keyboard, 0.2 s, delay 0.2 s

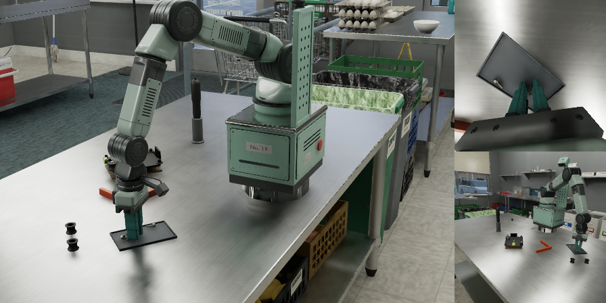R -243 695 1301, 0 100 0, -25 0 -97, 15. Camera 713, -1 35 94, 100 2 0

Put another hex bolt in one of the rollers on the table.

> x5
